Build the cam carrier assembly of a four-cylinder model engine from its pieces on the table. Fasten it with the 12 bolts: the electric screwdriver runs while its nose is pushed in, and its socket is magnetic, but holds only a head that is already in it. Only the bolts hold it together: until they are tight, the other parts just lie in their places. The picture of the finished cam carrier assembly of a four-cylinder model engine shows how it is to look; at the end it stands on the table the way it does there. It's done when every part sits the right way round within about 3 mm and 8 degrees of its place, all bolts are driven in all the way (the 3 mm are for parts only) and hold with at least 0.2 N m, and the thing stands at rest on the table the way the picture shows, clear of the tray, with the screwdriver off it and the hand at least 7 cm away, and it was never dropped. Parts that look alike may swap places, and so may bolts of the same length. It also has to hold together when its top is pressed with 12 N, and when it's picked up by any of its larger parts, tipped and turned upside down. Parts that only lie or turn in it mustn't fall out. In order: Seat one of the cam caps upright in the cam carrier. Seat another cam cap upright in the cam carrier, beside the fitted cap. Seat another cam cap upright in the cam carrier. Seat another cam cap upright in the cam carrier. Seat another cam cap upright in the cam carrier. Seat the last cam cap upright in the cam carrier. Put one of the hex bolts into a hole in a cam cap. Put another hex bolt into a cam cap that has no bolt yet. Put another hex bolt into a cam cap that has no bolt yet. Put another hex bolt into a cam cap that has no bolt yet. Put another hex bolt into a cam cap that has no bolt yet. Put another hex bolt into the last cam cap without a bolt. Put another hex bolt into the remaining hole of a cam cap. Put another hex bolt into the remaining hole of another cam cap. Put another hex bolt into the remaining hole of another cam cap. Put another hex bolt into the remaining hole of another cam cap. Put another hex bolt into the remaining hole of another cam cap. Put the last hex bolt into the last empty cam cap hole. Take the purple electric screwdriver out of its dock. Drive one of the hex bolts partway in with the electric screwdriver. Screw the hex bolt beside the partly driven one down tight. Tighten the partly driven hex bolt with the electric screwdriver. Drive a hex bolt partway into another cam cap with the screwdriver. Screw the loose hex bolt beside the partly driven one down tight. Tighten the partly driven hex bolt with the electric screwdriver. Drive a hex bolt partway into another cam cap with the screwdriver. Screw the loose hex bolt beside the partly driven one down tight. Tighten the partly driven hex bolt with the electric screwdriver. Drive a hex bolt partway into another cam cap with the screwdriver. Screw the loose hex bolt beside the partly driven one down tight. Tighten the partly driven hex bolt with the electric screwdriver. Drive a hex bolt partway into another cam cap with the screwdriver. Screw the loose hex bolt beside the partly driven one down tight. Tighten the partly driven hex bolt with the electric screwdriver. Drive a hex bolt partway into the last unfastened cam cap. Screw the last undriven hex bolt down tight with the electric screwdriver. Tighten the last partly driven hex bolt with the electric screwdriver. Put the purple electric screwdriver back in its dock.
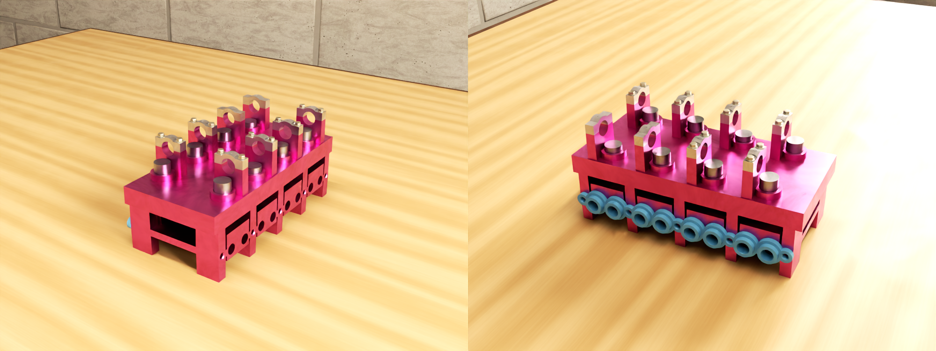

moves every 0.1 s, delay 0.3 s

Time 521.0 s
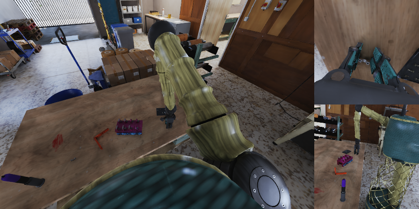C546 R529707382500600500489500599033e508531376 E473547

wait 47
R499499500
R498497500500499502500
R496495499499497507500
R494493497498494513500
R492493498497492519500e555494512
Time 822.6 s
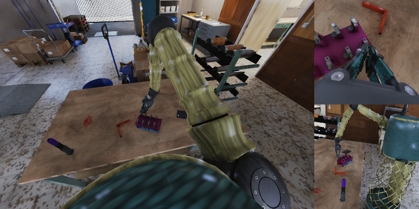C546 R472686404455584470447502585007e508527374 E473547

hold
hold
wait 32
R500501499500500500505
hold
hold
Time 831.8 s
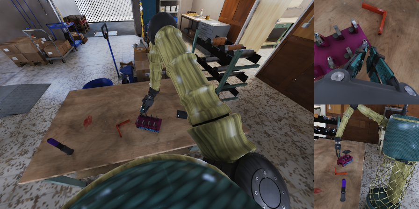C546 R472682404455584471447501585012e508523373 E473547

R523488507507473493500
R527491508509468492500e475494485
R529492507511464493500
R529492505512463494500
R529493503513463496500
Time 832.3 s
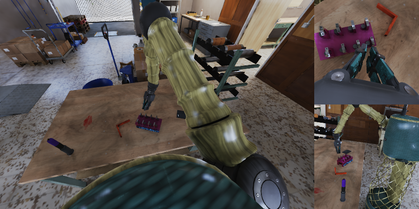C546 R481674407474591466421501561012e499517366 E473547

R530495502514462497500
R530497501514462499500
R529501499514462501500
R530505498513462503500
R531509497513463505500
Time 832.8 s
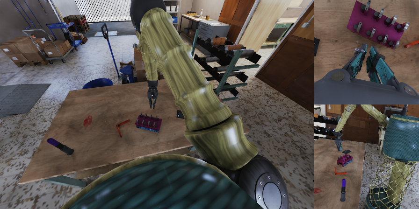C546 R497671409501598481400500498012e498508360 E473547

R530511497512464507500e560494517
R529511496510465508500
R528510495508468508500
R526509496507471508500e580508516
R526509497505474508500
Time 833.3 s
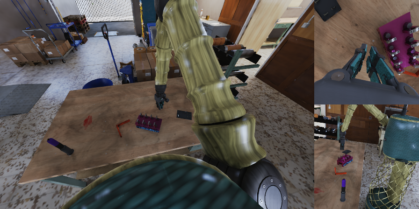C546 R512674408496600505424500435012e527503367 E473547

R525508497504475508500
R524508496503475509500
R524507497502475509500
R526507497502476509500
R526508497501476509500
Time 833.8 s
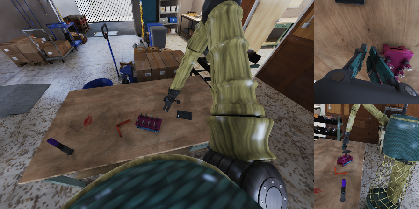C546 R527680406478597508467500406012e571511373 E473547

R525508497499475509500e574538485
R526508499499475509500
R529509500498473510500
R533510500496470511500e554551483
R537512500494468511500
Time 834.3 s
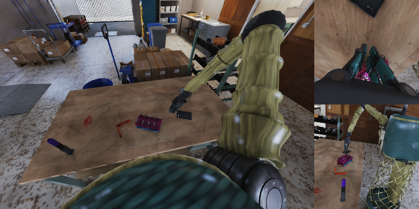C546 R542684405459591493518500402012e612529366 E473547

R538513500493466510500
R537514501492466509500
R536513502491466509500
R533513503490466507500
R531514504490467505500
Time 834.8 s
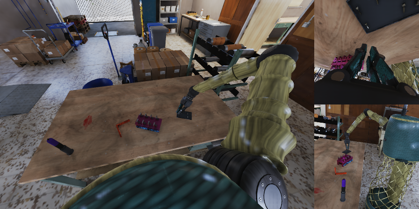C547 R561690405457580457570500429012e628553362 E473547

R525514504491471504500
R517513502492478502500
R510510500495484500500
R503507499498491499500
R500504499499496499500
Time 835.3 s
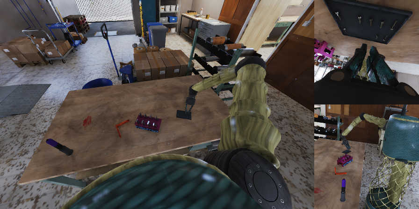C547 R576697406478567429596501472012e611567373 E473547

hold
R499501500500500500500
hold
hold
hold
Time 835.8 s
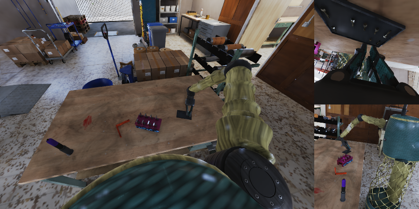C546 R579699407487564424599500483012e608569377 E473547

hold
hold
hold
hold
hold
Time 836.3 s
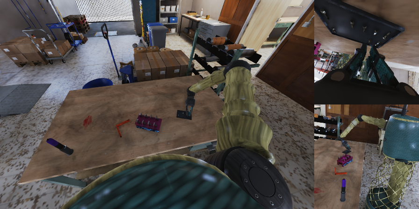C547 R579700407487564424599500483012e607570377 E473547

hold
hold
hold
hold
hold
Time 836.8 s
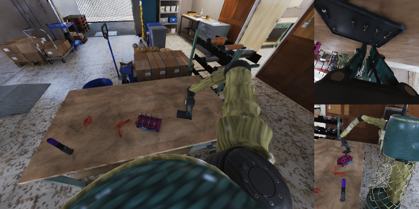C546 R580700407487564424599500483012e608570377 E473547

hold
hold
hold
hold
hold
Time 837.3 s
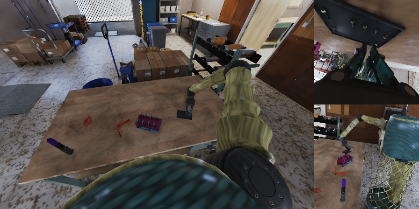C546 R580700407487564424599500483012e608570377 E473547

hold
hold
hold
R499502499
R499505499
R499506499
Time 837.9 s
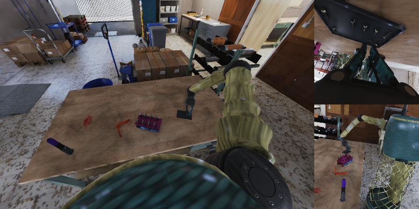C546 R580700407487564424599500483012e608570377 E473547

R499505500
R500504500
R500503499
R500502499
R499501499
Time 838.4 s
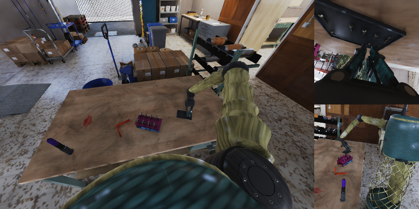C546 R580703407487564424599500483012e606572378 E473547

R499501499
hold
hold
R499500499
hold
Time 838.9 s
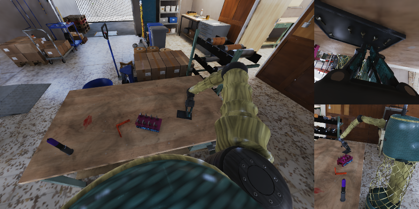C546 R580704407487564424599500483012e606573378 E473547

R499501500
R500499500
hold
hold
R499500499
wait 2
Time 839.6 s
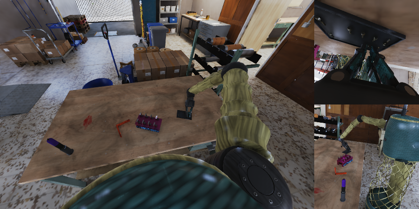C546 R580704407487564424599500483012e606573378 E473547

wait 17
R499499499500500500495
hold
hold
hold
hold
